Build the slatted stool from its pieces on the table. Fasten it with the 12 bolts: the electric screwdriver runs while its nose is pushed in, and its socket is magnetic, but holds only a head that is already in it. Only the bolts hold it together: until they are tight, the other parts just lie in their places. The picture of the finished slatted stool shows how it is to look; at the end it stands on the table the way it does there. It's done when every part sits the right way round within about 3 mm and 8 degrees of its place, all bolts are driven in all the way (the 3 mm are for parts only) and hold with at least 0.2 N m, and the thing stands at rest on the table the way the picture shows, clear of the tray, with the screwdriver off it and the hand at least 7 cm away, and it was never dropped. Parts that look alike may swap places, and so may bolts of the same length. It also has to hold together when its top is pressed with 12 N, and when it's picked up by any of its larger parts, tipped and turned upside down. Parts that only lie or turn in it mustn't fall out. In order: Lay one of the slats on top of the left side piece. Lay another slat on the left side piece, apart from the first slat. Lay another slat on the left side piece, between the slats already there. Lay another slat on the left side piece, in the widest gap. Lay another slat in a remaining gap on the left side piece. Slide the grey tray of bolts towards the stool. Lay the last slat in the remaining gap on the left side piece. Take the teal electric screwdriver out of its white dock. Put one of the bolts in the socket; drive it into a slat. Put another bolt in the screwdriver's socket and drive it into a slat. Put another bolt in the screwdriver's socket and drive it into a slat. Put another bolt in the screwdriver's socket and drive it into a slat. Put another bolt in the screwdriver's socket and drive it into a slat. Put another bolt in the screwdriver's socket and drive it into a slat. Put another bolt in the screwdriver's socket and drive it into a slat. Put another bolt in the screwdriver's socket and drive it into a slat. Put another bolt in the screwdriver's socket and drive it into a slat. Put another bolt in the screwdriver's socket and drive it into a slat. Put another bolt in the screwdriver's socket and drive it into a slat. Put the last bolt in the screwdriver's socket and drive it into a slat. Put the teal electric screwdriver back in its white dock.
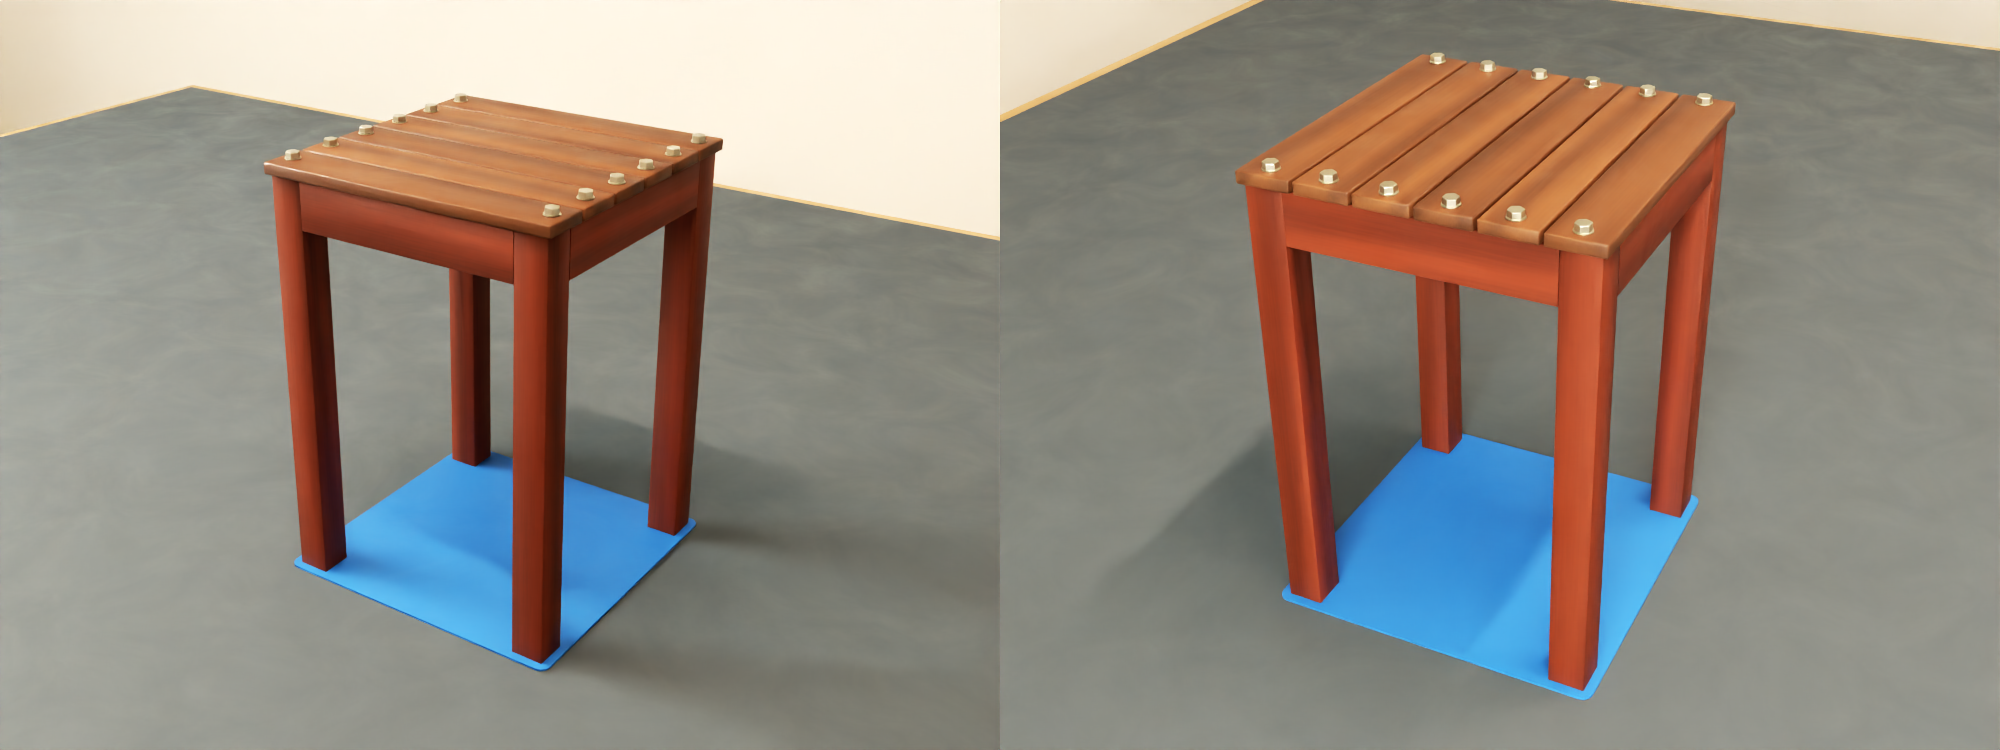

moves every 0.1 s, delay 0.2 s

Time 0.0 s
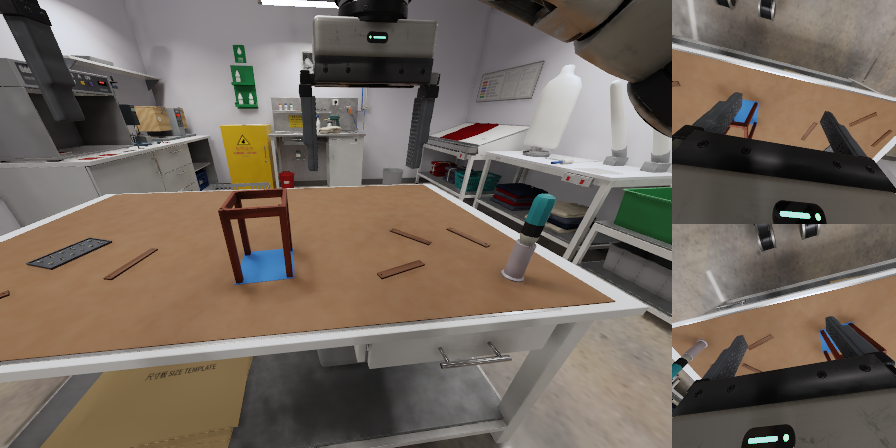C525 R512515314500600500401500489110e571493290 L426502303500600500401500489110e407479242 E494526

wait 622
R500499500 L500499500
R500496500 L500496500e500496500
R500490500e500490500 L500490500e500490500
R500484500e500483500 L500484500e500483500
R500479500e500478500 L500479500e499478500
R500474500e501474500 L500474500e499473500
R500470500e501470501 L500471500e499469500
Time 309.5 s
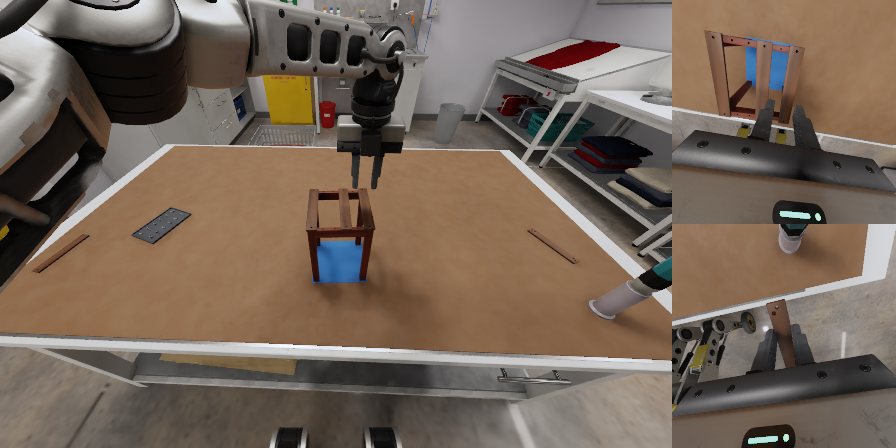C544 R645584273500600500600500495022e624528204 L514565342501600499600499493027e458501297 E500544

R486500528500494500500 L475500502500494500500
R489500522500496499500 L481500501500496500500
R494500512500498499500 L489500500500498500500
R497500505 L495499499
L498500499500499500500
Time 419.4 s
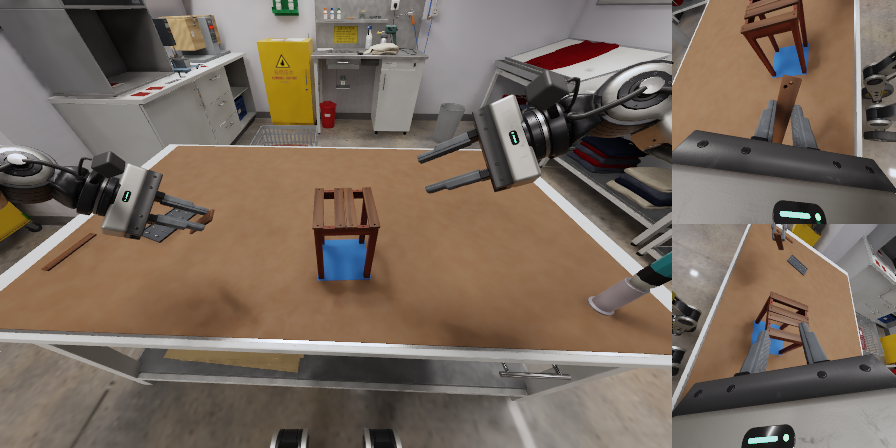C545 R533550331416550522481436575045e623535263 L441574331575560528494548413022e372532250 E500544

R479496501509492515500 L547477498510510488500e506499520
R480496500509491516500 L547477497510510488500
R480496500509491515500 L547476496511511488500
R481497501509492514500 L547477495510511488500
R482497501508493513500 L547477495510510488500e513508528
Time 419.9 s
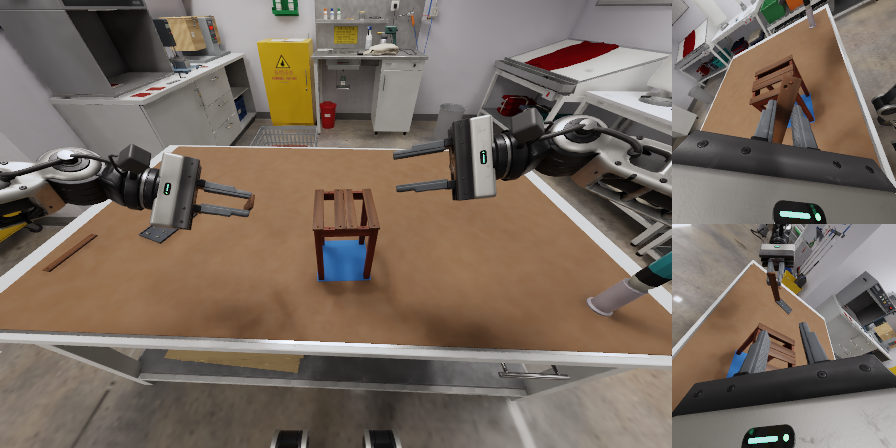C545 R520549331402518512492420559042e619546269 L469561329592534519490567427022e375535261 E500544

R485498499506494511500e490520511 L548477494510510488500
R489498499505496508500 L547478494511511488500
R494498500503498505500 L544479495510510488500
L539481496509509489500
L531485497507508491500e520511522
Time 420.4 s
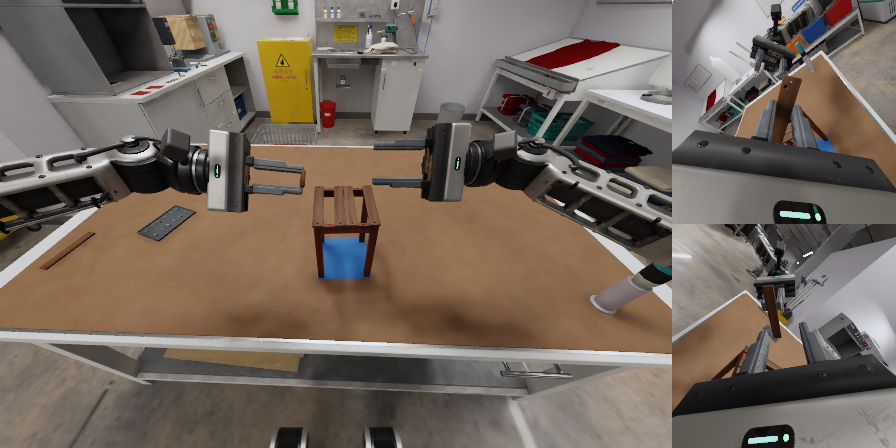C544 R513542330400500504502413550042e614550273 L491545326599513506493581441022e384536276 E500544

L523489497505506493500
L512494498503503496500
hold
hold
hold
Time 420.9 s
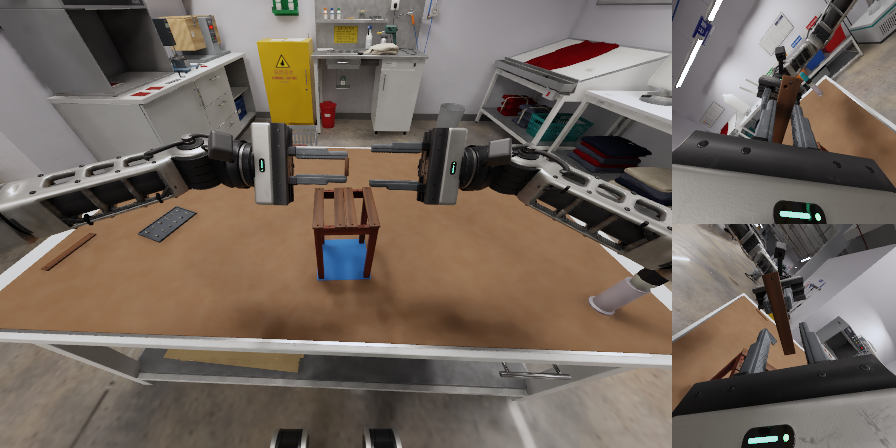C544 R513546331400499504502413550042e614554273 L504543325600500496498586450022e391544284 E500544

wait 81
R495500500
R485500499
R478501499
R478500500500500499500
R484500501
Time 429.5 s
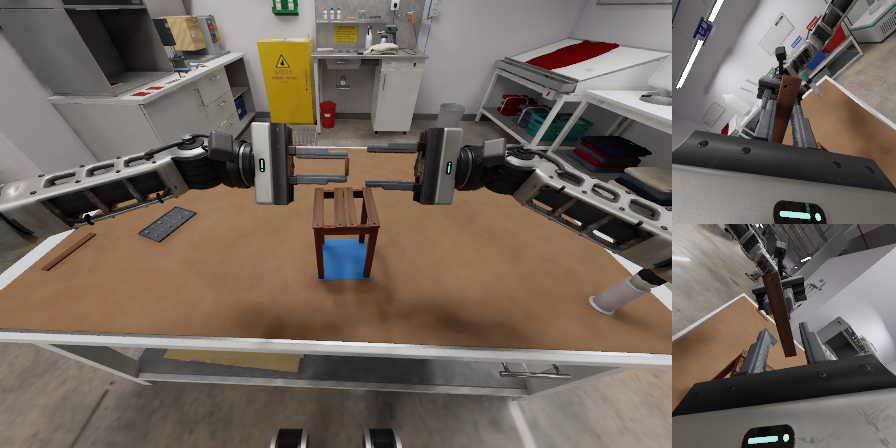C545 R509546331400500504502413550042e612555276 L504543325600500496498586450022e391544284 E500544

R492500500
hold
hold
hold
hold
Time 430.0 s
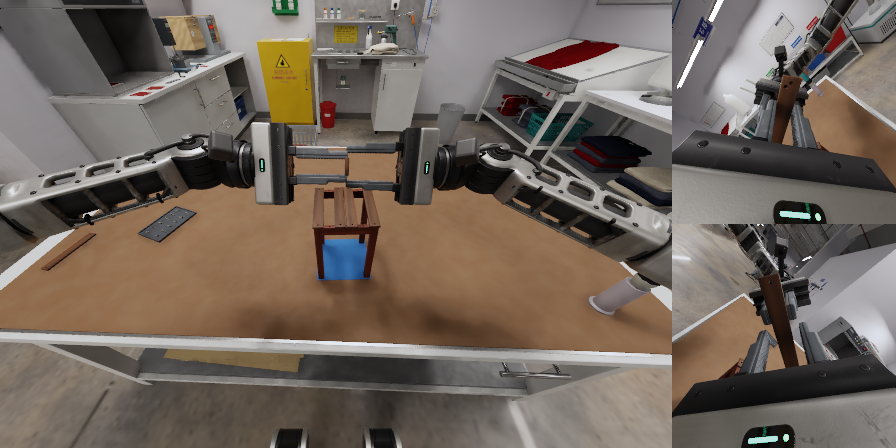C545 R504546331400500504502413550042e610555279 L504543325600500496498586450022e391544284 E500544

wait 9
R500500500500500500497
hold
R500500500500500500497
R500500500500500500497
R500500500500500500497
R500500500500500500497
R500500500500500500497
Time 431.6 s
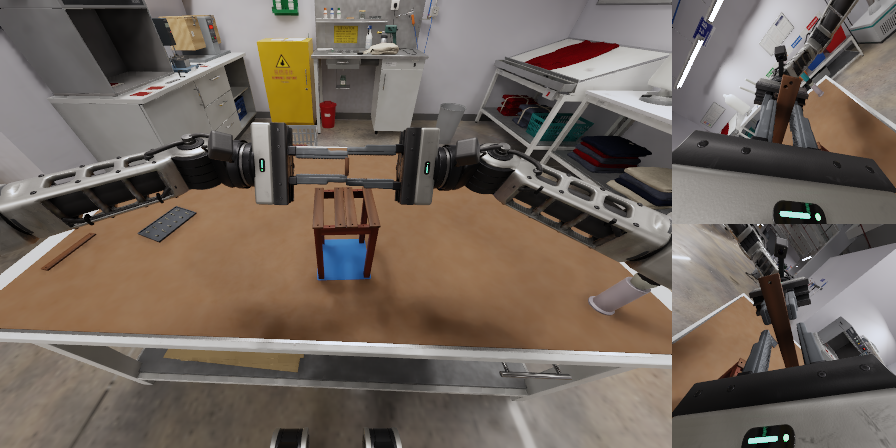C545 R504546331400500504502413550035e610555279 L504543325600500496498586450022e391544284 E500544

R500500500500500500497
R500500500500500500497
R500500500500500500497
R500500500500500500497
R500500500500500500497
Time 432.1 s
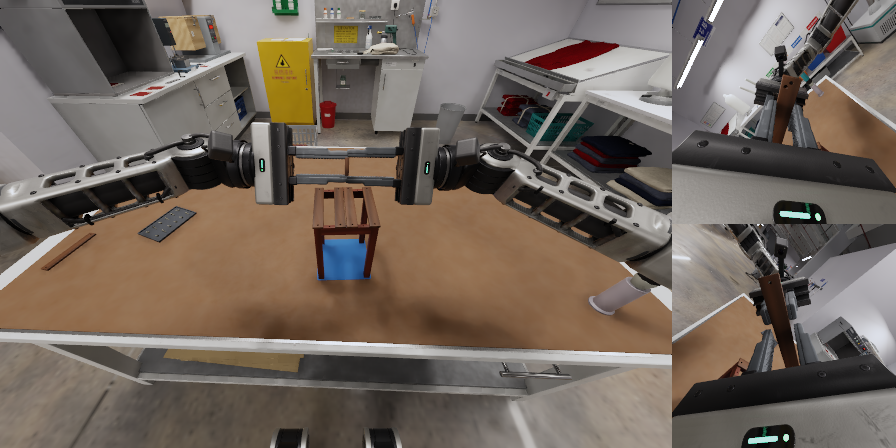C545 R504546331400500504502413550027e610555279 L504543325600500496498586450022e391544284 E500544

R500500500500500500497
R500500500500500500497
R500500500500500500497
hold
R500500500500500500497
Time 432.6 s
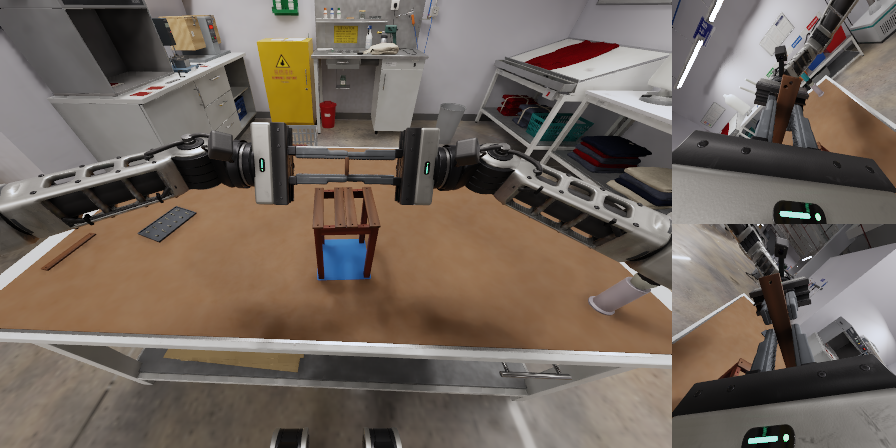C545 R504547331400501504502413550022e610555279 L504543325600500496498586450022e391544284 E500544

hold
hold
R500500500500500500497
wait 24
L500500500500500500514
hold
hold
hold
hold
R500501501500500498500 L499500500
R500503502501499496500 L497500501
R501505503502498493500 L494500501
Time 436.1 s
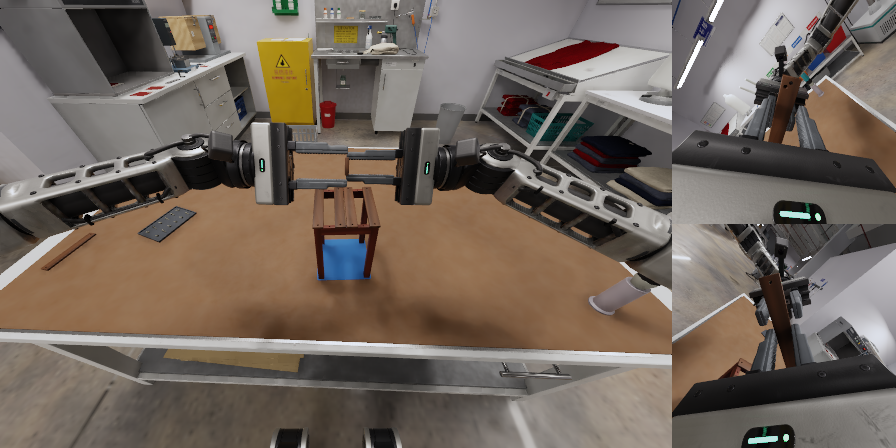C545 R504547331400501504501413550022e610554279 L504543325600500496498586450036e391544284 E500544

R501508504503497489500 L490499500
R501509505504495486500 L487499499
R501510506504495484500 L485499499
R501511508504495483500 L481500500
R502511508504495483500 L479500499
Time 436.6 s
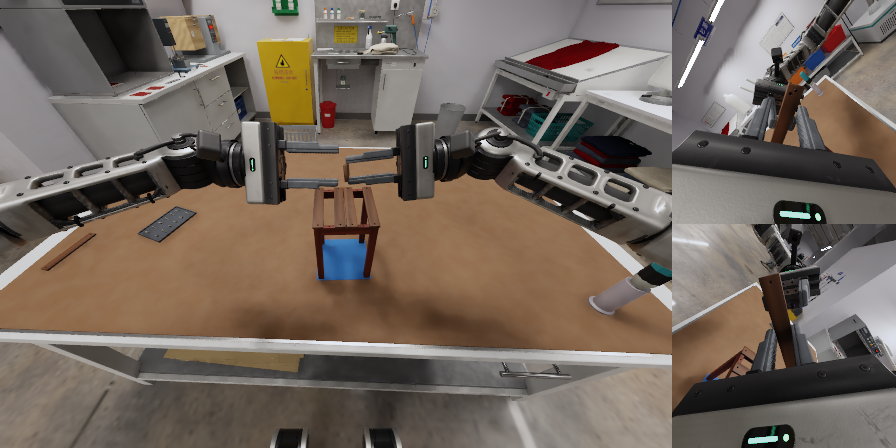C545 R504550333402519498482412545022e608547283 L499543325600500496498586450036e388544281 E500544

R502512507504495483500 L478500499
R503512507505495483500 L480500497
R504511507505495482500e488479513 L488500498
R504511507504495482500 L496500499
R504511508504495483500
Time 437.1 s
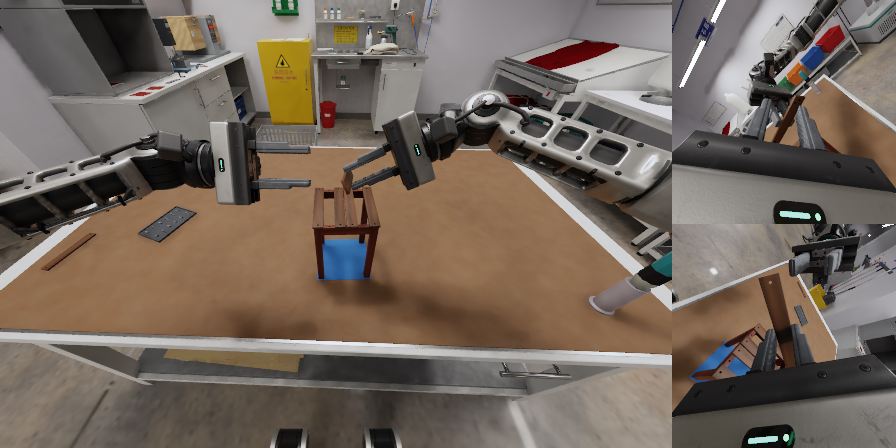C545 R505556337413549493452420535022e603537291 L488543324600500496498586450036e383543274 E500544

R504511508505495483500
R504509508505495483500
R504510507504495483500
R504510508504495483500
R504509509505495483500
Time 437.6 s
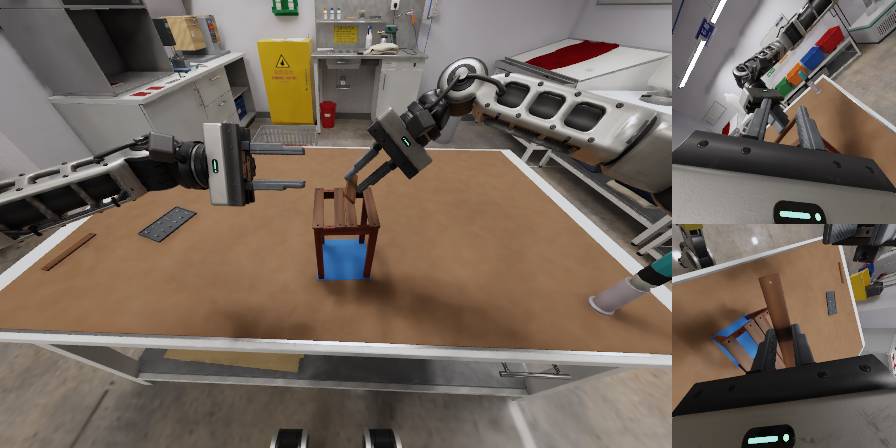C545 R508563341437577490423440522022e594529297 L488543324600500496498586450036e383543274 E500544

R504509508505495483500
R504509508505495482500e478483508
R504508508504494482500 Le499497500
R505508509504494483500
R506508509505495483500
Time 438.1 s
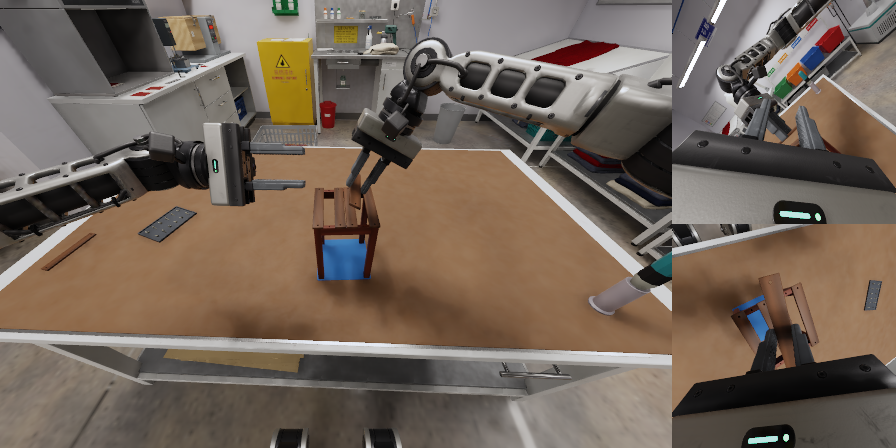C545 R510568346465594492406466509022e582521302 L488543324600500496498586450036e383543275 E500544

R506508509505495483500
R504508508504495485500
R504509507504496487500
R504509505503497490500
R503509503502498494500
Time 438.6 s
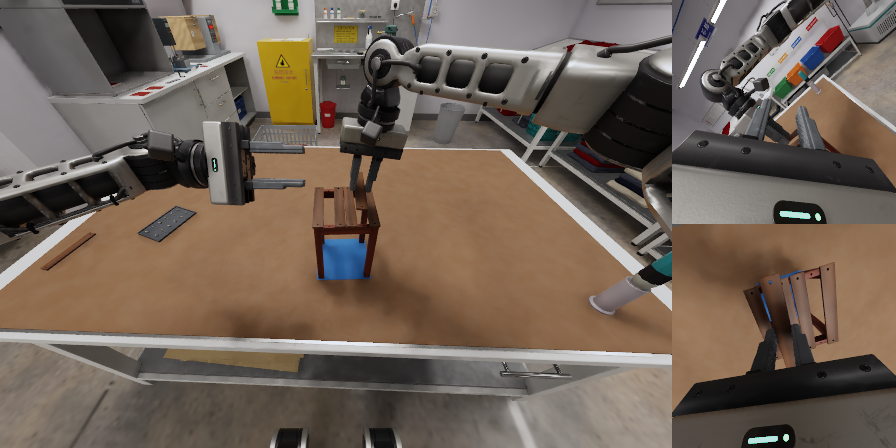C545 R513571350492600497400492499022e571517305 L488543324600500496498586450036e383542275 E500544

R501510502501499497500
R500510501500500499500
R499508500
R500506500
hold
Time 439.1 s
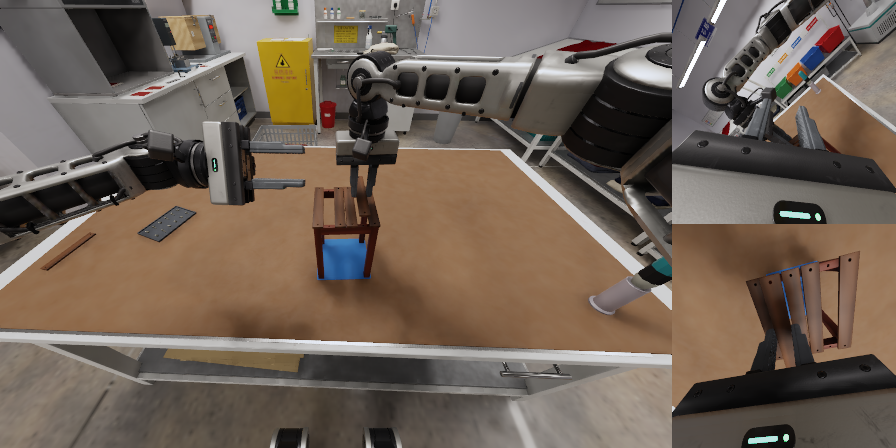C545 R514576352500600500400500497022e569518305 L488543324600500496498586450036e383542274 E500544

hold
hold
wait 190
R500502500
R500508500
R500513500
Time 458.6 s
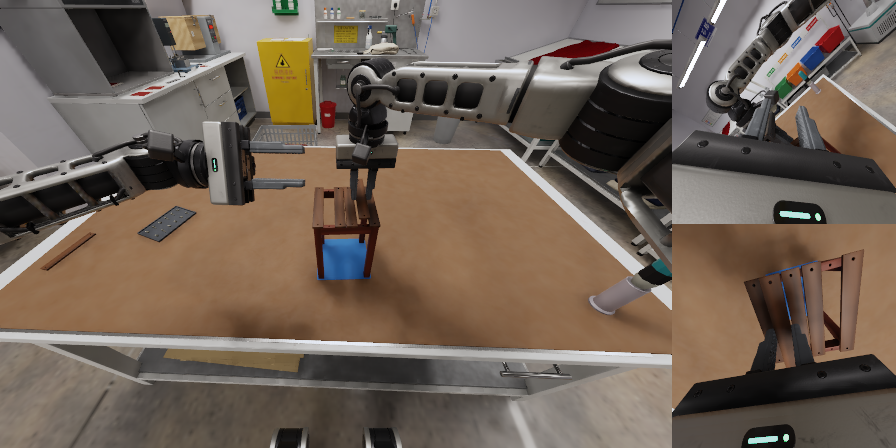C545 R514577352500600500400500497022e569519305 L488543324600500496498586450036e383542274 E500544

R500513500
R500507500501500500500
hold
hold
hold
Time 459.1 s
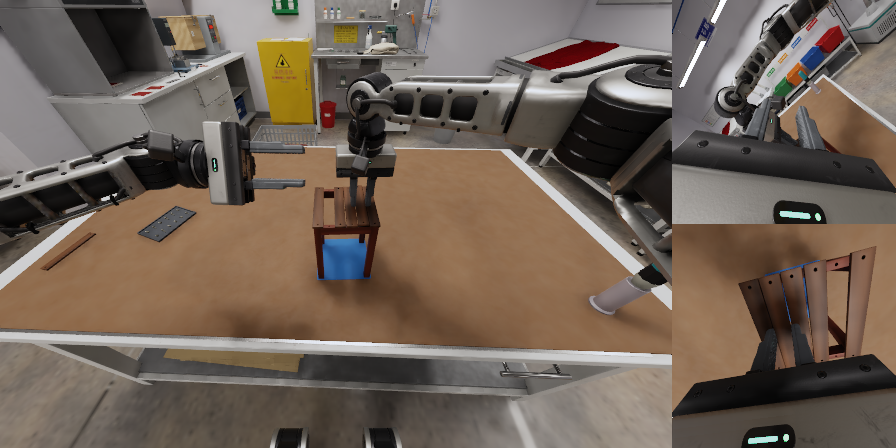C545 R514582351500600500400500497022e569521306 L488543324600500496498586450036e383542274 E500544

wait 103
R500500500500500500503
hold
R500499500 L499500500500500501500
R500498500 L497501500500500503500
R500496500 L494502501500500506500
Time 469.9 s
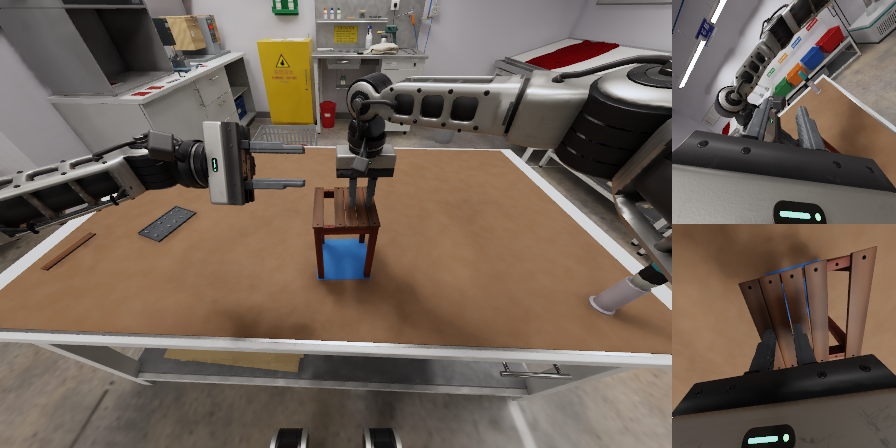C545 R514582351500600500400500497025e569521306 L488543324600500496498586450036e383542274 E500544

R500492500 L489503501501500510500
R500489500 L486504501501500513500
R499488499 L483506500500500516500
R499488499 L481507500500500518500
R500490499 L479508501501500518500
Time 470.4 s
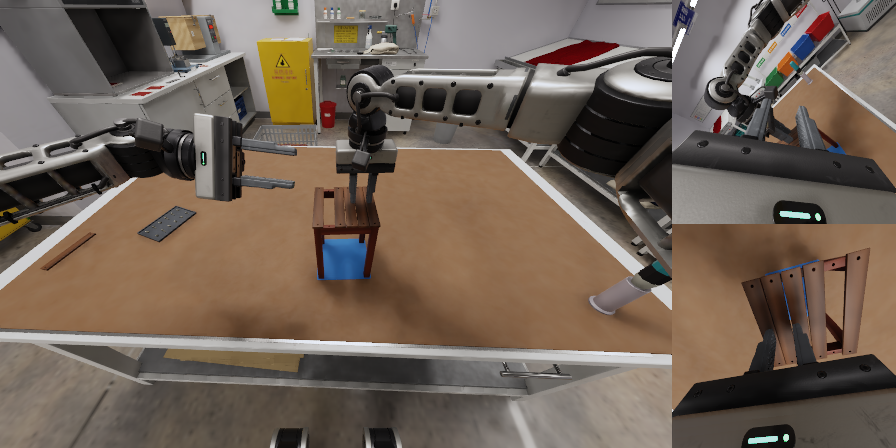C545 R514578351500600501400500497025e569519305 L482545324598520496481585450036e381535272 E500544

R500493500 L479507501501500518500
L479506500501500519500
R500499500 L479506501501500519500
L478507501500500519500
L478506501500500518500
